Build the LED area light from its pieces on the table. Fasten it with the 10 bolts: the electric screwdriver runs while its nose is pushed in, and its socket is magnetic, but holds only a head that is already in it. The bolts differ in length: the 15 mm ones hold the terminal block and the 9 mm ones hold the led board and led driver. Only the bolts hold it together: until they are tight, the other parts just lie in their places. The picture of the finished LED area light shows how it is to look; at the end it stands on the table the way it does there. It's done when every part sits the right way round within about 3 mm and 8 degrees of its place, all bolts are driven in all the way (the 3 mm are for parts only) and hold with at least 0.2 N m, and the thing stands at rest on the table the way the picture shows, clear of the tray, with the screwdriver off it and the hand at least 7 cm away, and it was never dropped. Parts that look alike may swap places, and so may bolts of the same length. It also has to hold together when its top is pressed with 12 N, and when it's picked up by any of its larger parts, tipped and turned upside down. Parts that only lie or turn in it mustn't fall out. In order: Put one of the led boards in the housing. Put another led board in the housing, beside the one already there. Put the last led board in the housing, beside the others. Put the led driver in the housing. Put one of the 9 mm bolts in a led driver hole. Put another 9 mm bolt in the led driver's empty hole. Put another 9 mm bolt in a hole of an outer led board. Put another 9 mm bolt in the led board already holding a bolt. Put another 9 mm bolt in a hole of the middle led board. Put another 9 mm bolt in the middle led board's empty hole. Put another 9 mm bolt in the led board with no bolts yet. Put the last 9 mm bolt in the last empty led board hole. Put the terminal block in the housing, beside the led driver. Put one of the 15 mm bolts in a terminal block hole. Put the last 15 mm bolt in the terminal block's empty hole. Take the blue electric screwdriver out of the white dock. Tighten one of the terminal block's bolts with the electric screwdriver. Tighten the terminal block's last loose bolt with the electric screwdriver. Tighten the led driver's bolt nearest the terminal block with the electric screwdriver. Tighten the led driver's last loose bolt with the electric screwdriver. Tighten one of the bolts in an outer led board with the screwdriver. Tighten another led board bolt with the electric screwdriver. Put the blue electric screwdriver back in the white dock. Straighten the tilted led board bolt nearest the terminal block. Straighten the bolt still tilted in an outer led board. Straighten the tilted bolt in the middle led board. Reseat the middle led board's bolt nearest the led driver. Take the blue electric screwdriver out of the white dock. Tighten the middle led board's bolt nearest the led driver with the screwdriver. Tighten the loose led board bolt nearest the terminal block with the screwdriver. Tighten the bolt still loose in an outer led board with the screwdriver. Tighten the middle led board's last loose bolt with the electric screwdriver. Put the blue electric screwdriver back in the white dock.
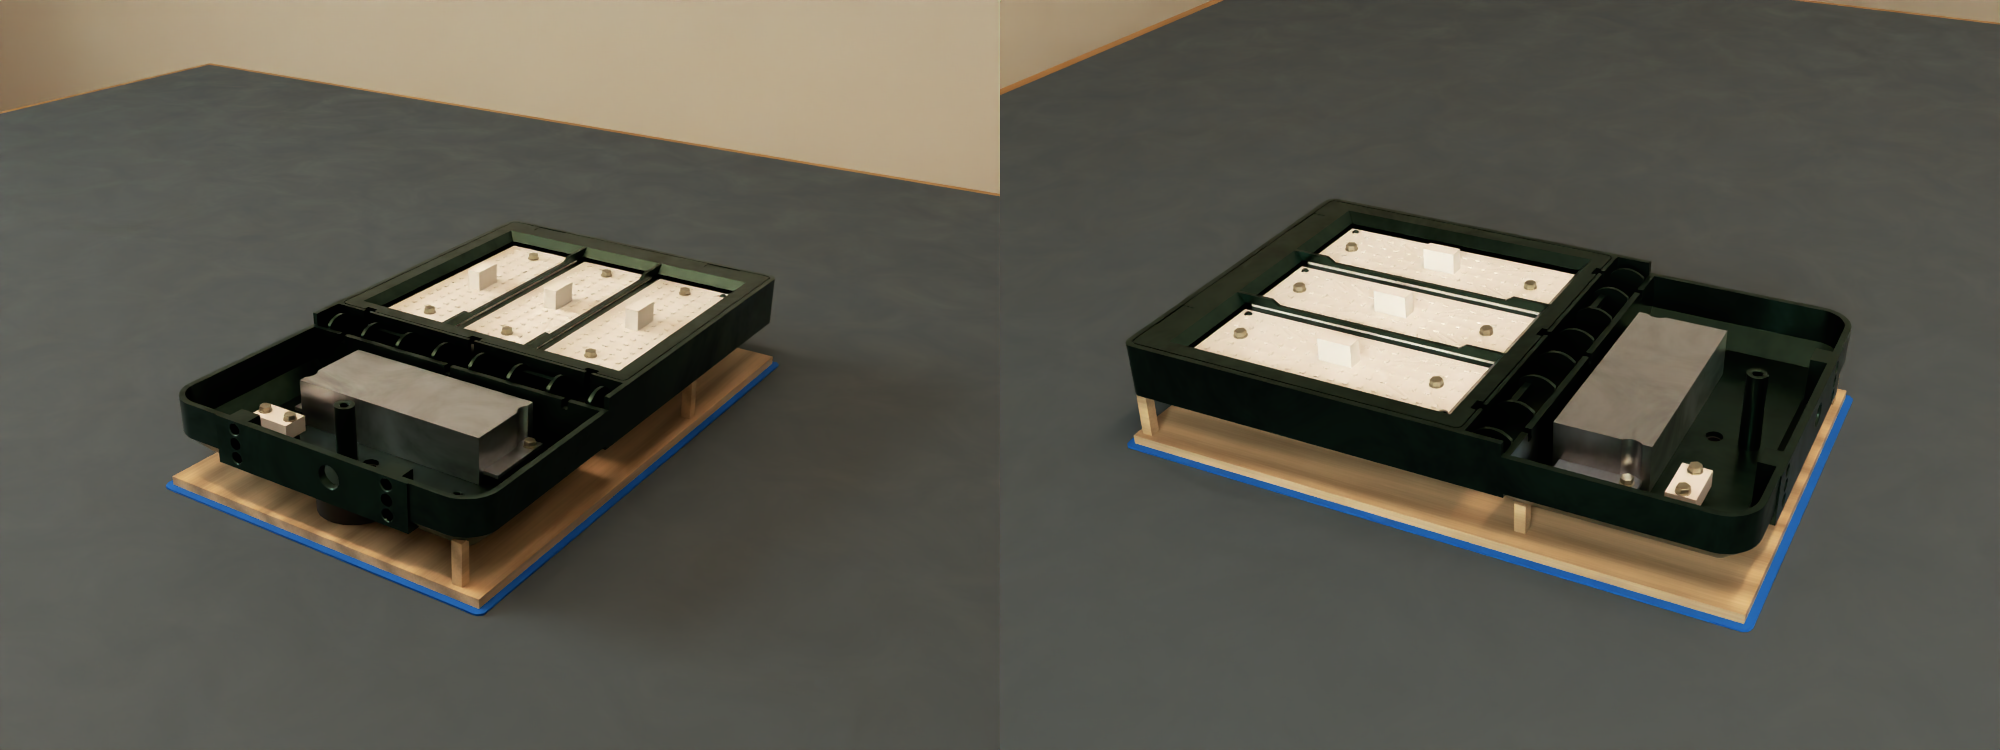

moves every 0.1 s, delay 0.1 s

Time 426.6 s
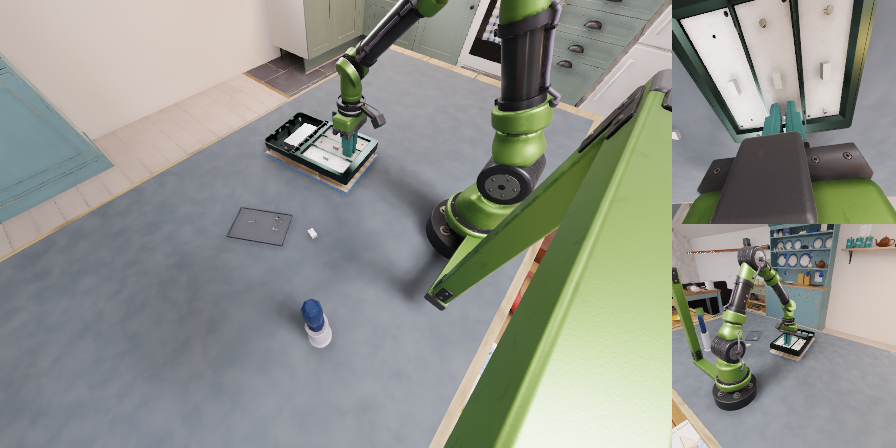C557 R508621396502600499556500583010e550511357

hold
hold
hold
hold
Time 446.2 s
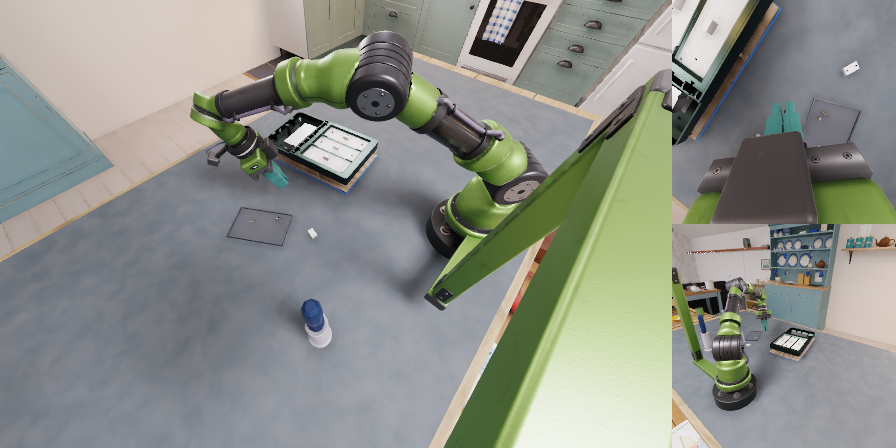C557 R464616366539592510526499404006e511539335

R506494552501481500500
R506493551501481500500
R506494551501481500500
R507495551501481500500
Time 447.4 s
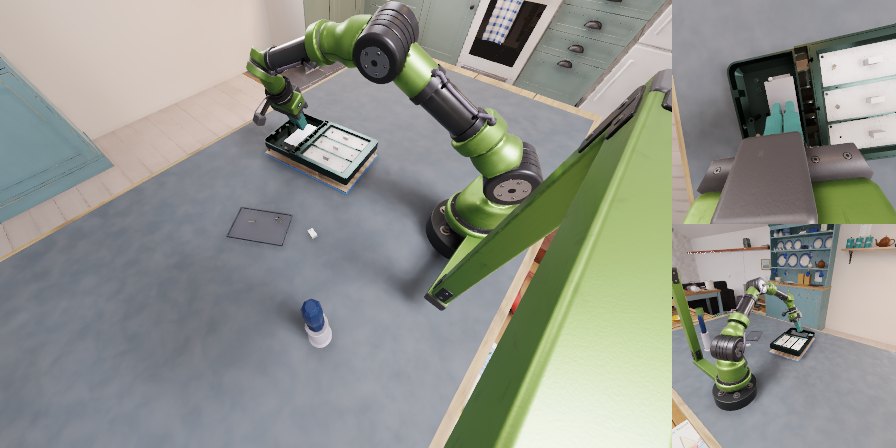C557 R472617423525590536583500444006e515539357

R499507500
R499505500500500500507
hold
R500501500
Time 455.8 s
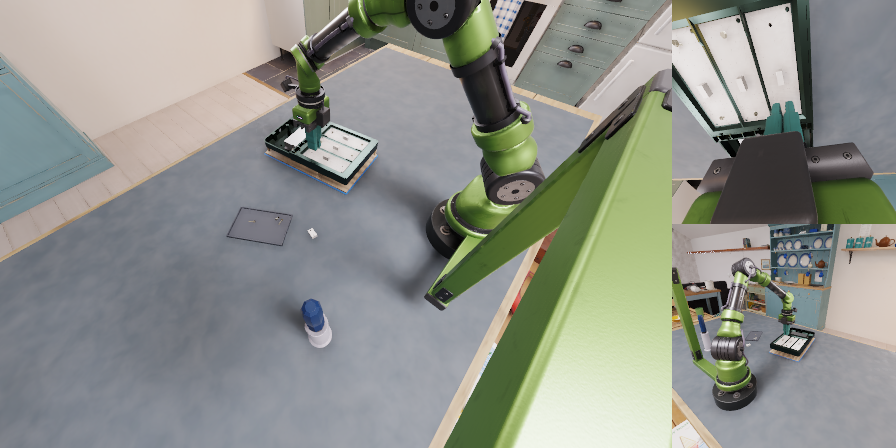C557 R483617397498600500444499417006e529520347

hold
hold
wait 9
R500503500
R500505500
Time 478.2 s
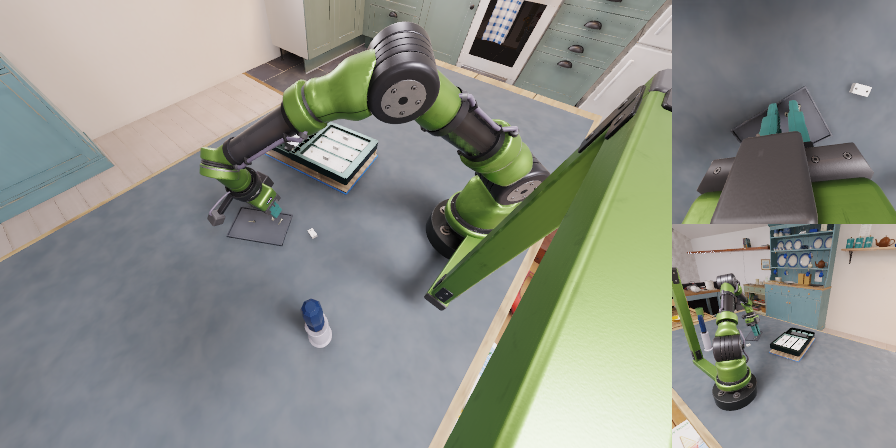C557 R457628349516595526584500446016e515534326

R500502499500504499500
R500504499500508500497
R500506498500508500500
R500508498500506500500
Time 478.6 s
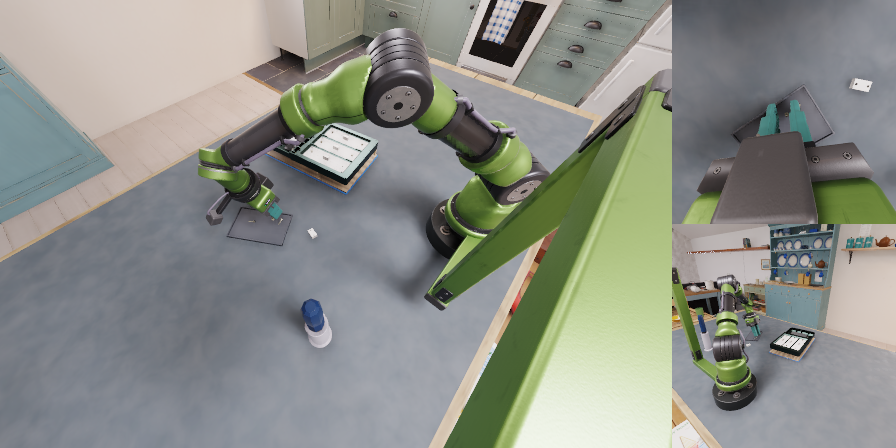C557 R457629349519595524579500439017e513536325

R501509499500504500500
R501508500
R501505501
R500502500
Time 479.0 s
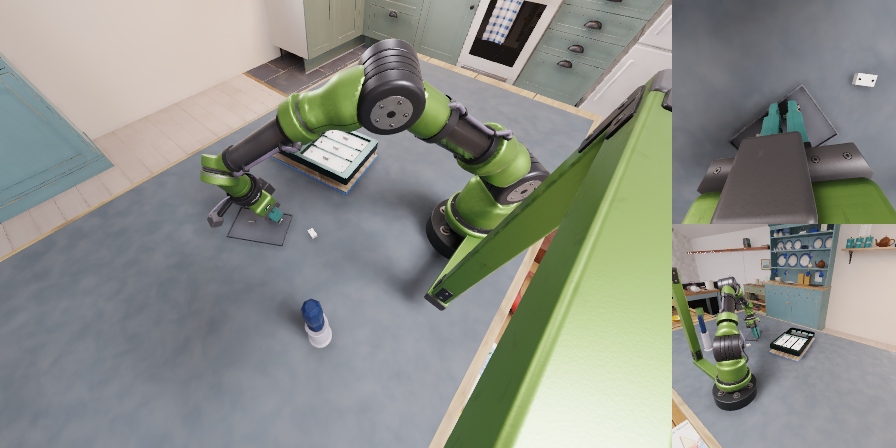C557 R457632349520595524577500436013e512538325

hold
R500500500500500500495
R500500500
hold
R500500500500500500504
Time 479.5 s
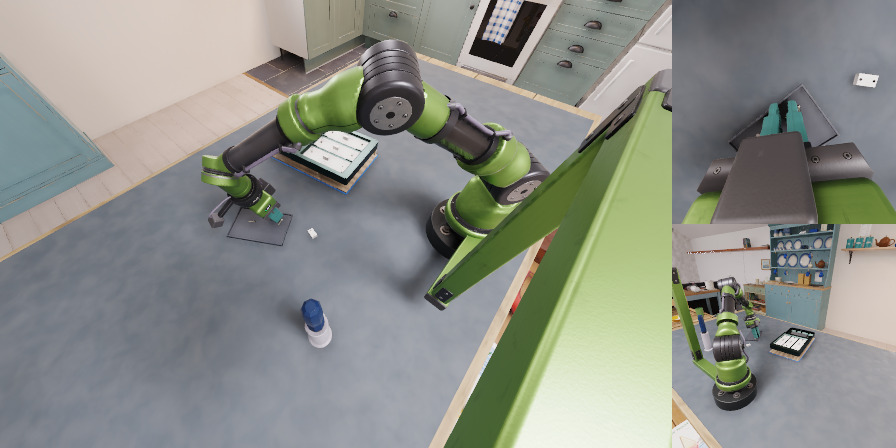C557 R457633349520595524577500436008e512538325

R500500500500500500497
hold
hold
R500500500500500500504
hold
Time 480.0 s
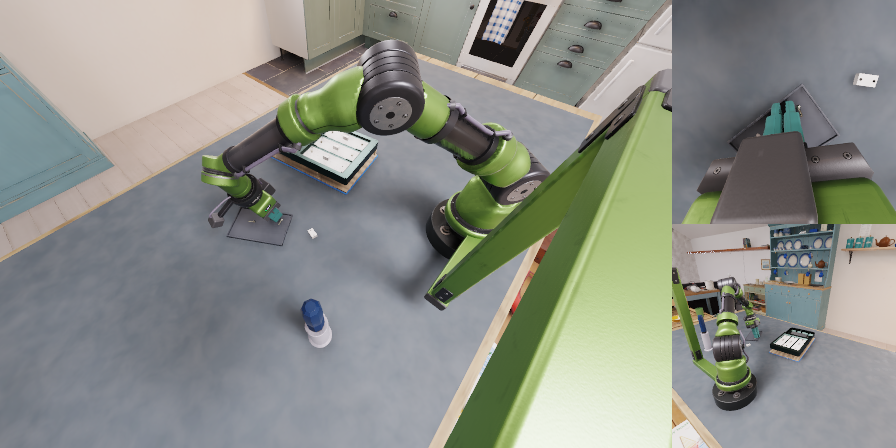C557 R457633349520595524577500436007e512538325

hold
R500500500500500500504
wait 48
R499493500
R499484501
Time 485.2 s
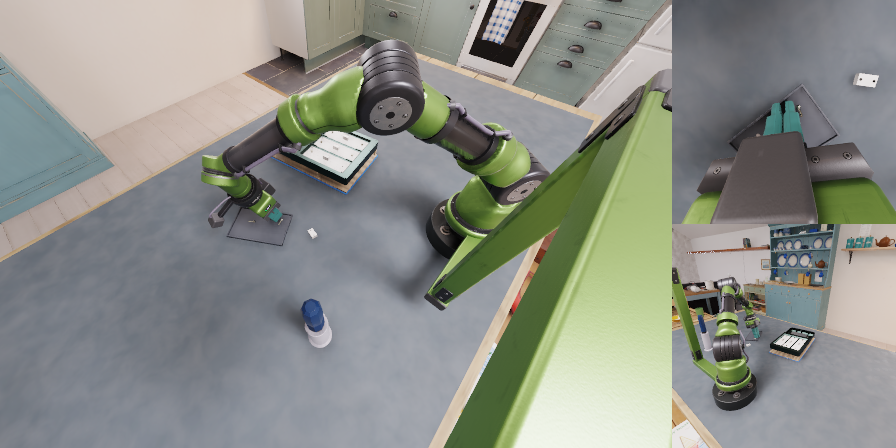C557 R457633349520595524577500436006e512538325

R500476507
R502472514500499500500
R504474526500499500500
R507481539500499500500
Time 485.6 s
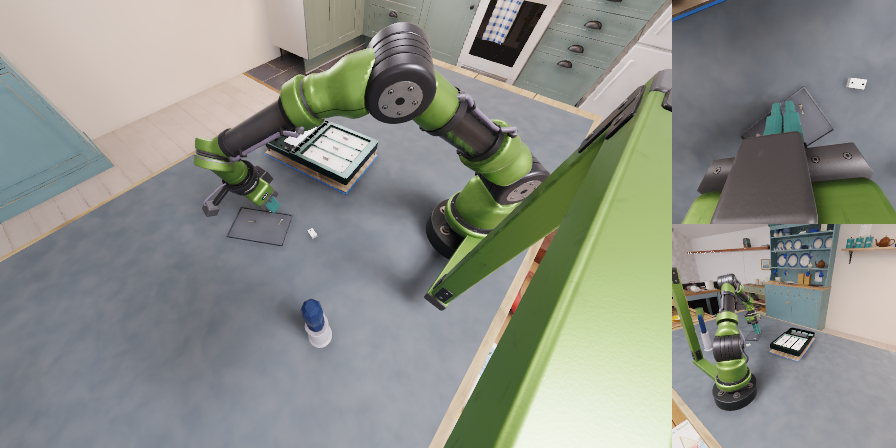C557 R457623351519595524578500437006e515534327

R509488547500498500500
R510491549
R511492548501498500500
R511493548
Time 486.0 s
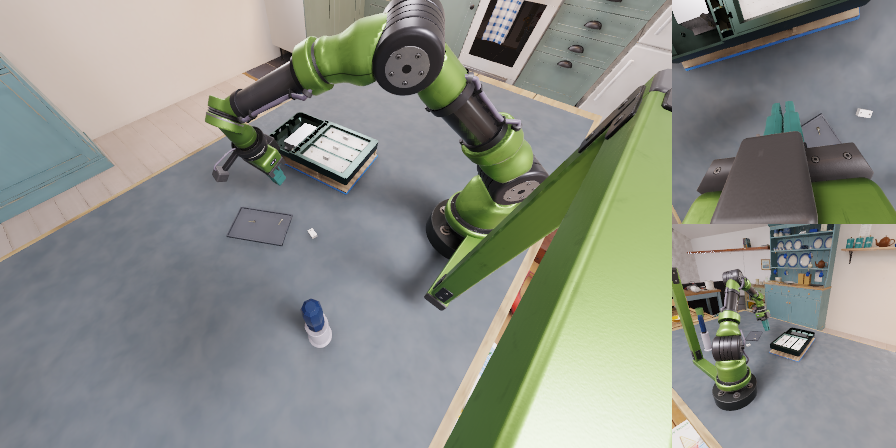C557 R461617370519595524579500438006e518530335

R510494548500498500500
R508493550
R507494551500498500500
R507497550
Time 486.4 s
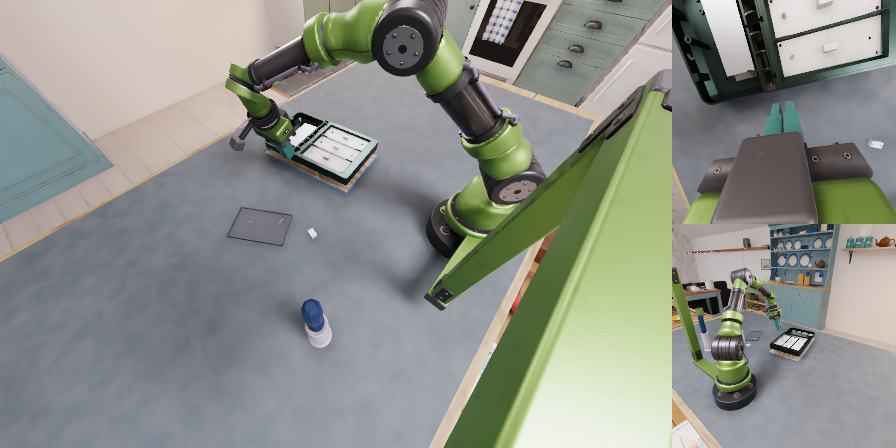C557 R466614394518595525581500441006e519530346

R506499549501498500500
R506499549501498500500
R507500544
R507503538500499500500
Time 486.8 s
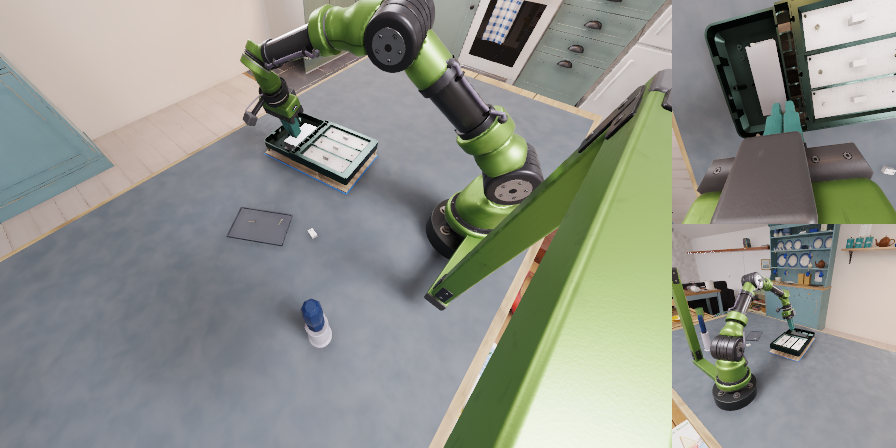C557 R469613412518595525582500443006e518533354

R505510526
R502519513
R500518503
R500511500
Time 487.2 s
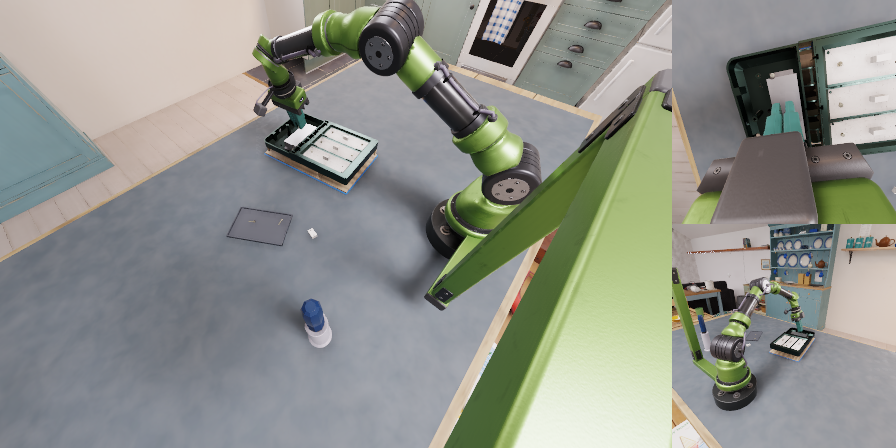C557 R471617424518595525583500444006e518538361

R500507499
R500506499500499500514
R500504499500499500507
hold
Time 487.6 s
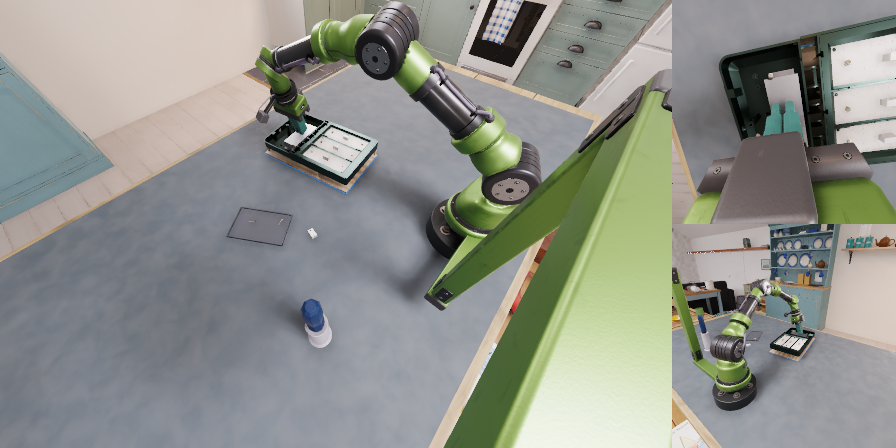C557 R471621424517595526583500444006e517540362

hold
hold
hold
hold
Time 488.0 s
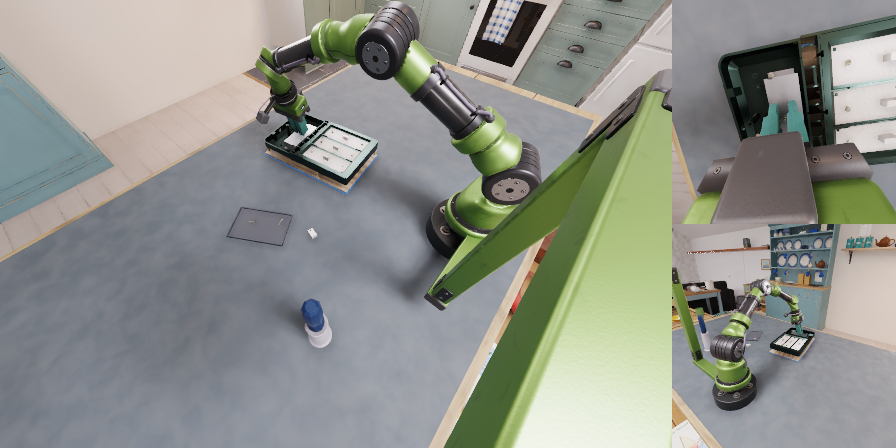C557 R471621424517595526583500444014e517539362

hold
hold
hold
hold
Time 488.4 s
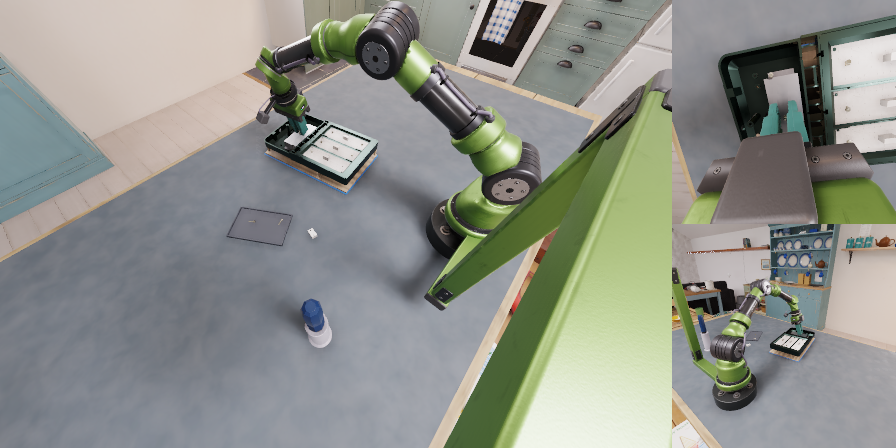C557 R471621424517595526583500444014e517539362

hold
hold
hold
hold
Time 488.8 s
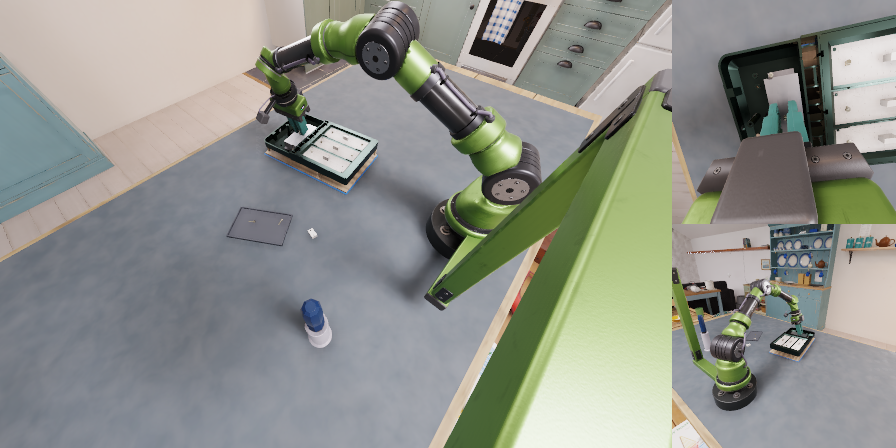C557 R471621424517595526583500444014e517539362

hold
hold
hold
hold
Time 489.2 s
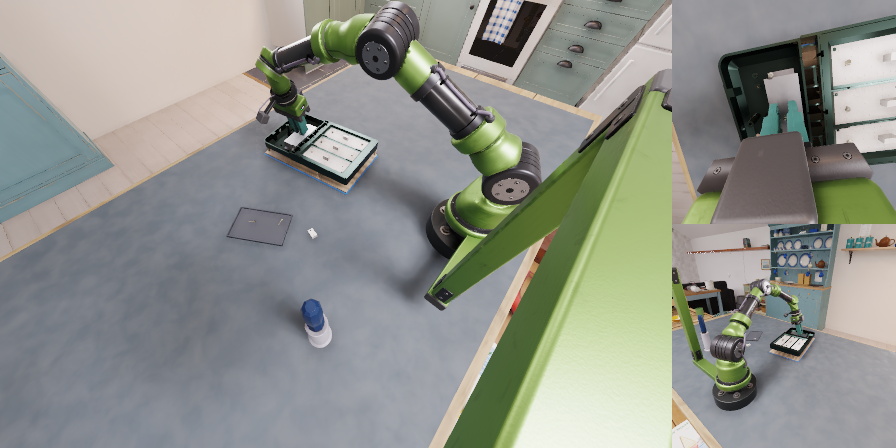C557 R471621424517595526583500444014e517539362

hold
hold
hold
hold
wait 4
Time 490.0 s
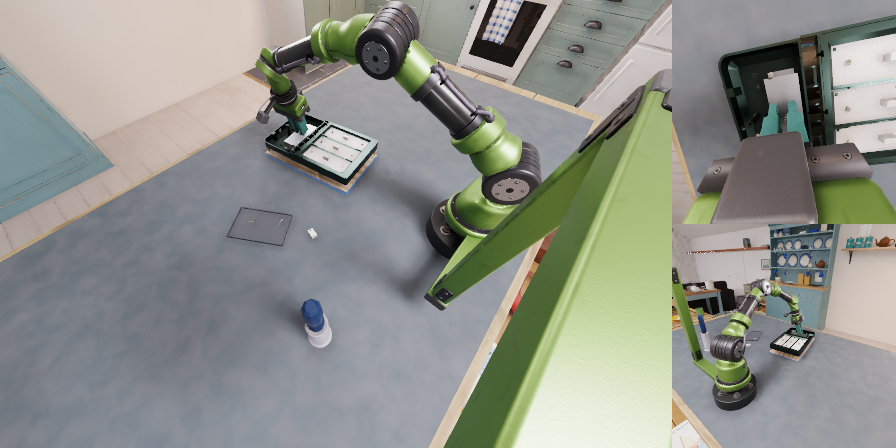C557 R471621424517595526583500444014e517539362

hold
hold
hold
R500500500503501498500
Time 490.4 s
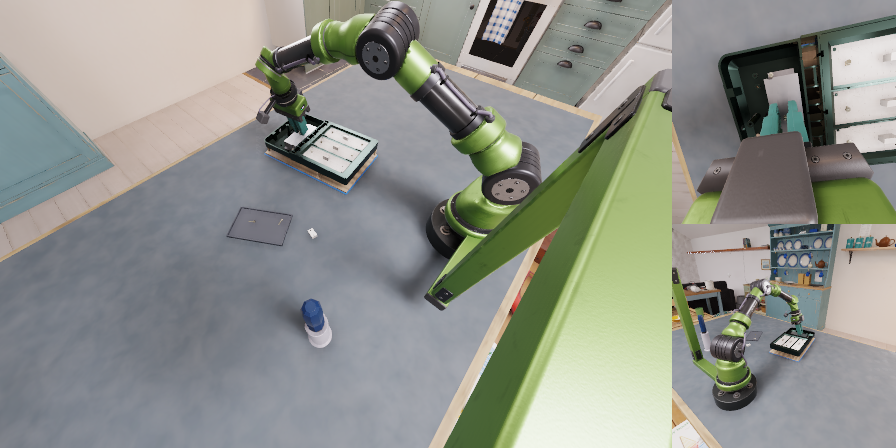C557 R471621424517595526583500444014e517539362

R499499499508502494500
R499499499514504490500
R499497499519505486500
R499496499522505484500
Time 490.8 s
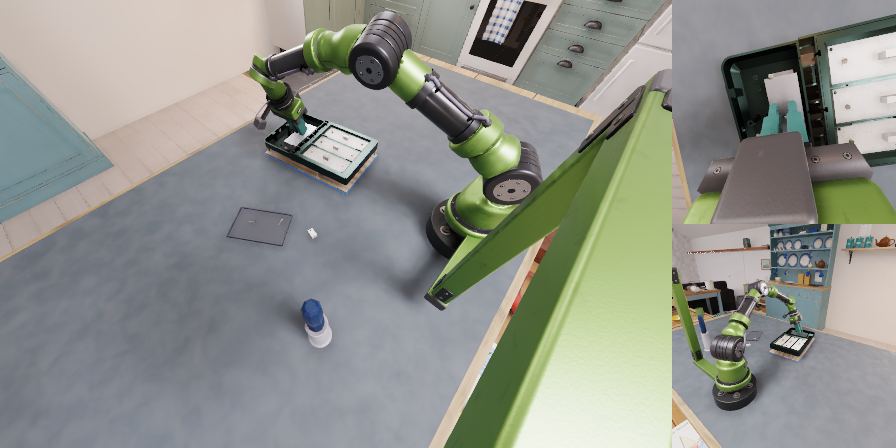C557 R471621423529588538581499441013e511545355

R498496499524504483500
R499497499524502483500
R499498498524501482500
R500498498521500484500
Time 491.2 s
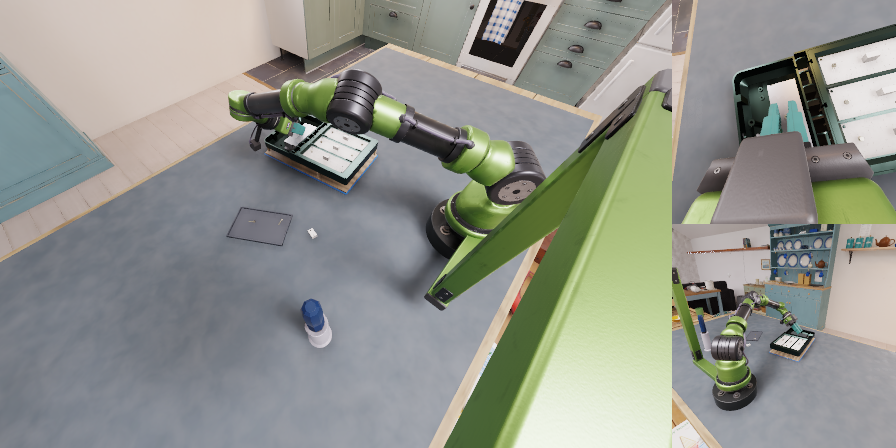C557 R471619423550560562578500437013e502562345

R500499498516500487500
R500499500511500491500
R500500500506500495500
R499501500503500497500
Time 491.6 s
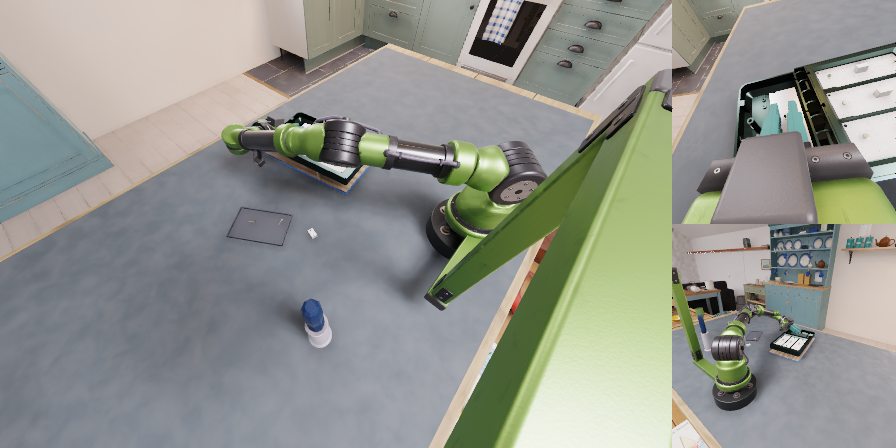C557 R471619422559536572578500437013e500573343

R499501500503500498500
R500501500503500498500
R500501500502500498487
R500501500501500498500
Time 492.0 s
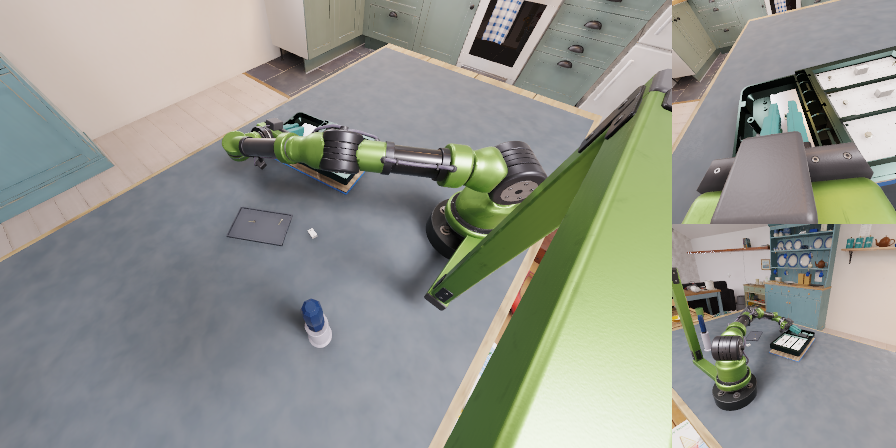C557 R470619422560531574578500437013e500576343

R500501500501500499500
hold
hold
hold
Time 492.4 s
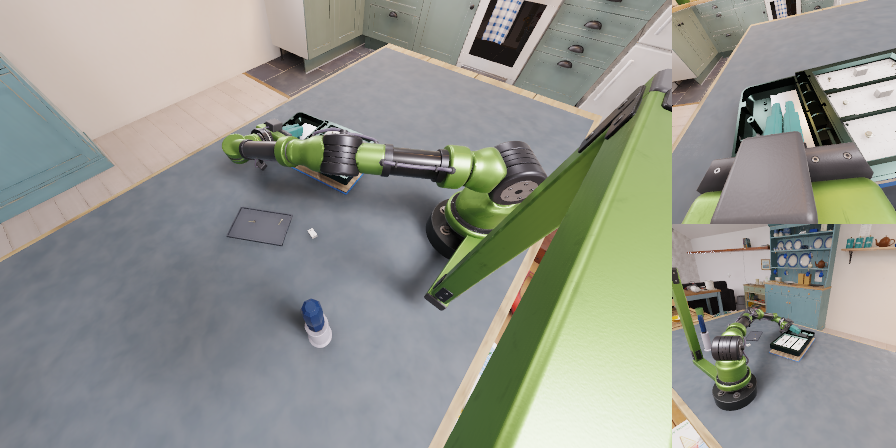C557 R470619422560529574578500437006e500577343

hold
hold
hold
hold
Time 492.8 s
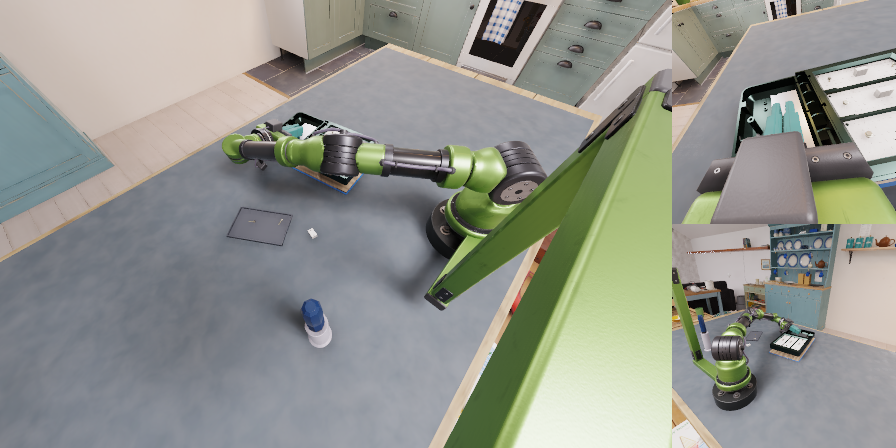C557 R470619422560529574578500437006e500578343

hold
hold
hold
hold
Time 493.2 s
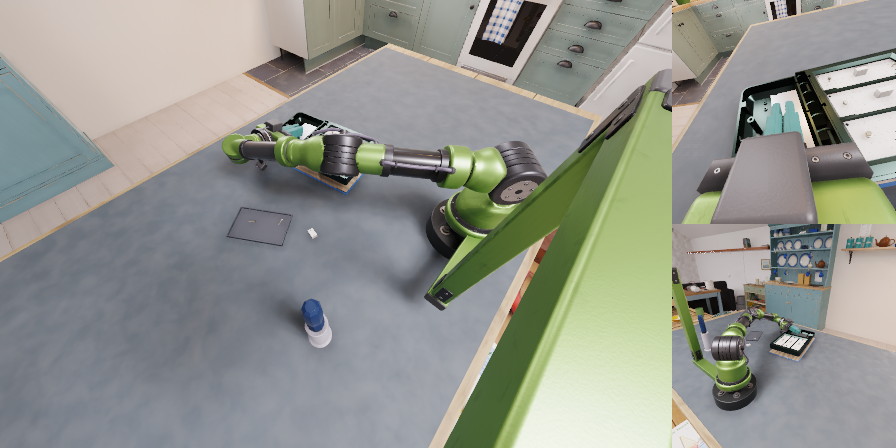C557 R470619422560529574578500437006e500578343

hold
hold
hold
hold
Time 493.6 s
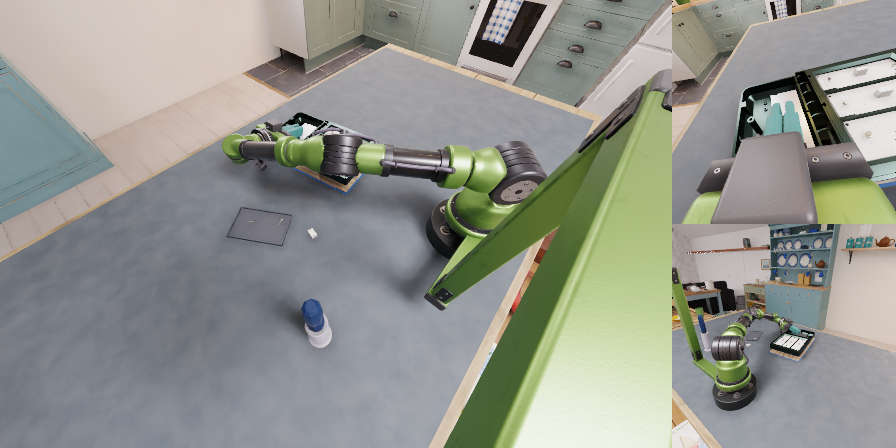C557 R470619422560529574578500437006e500578343

hold
R501498501496500503500
R502493501491500507500
R502489502485500512500
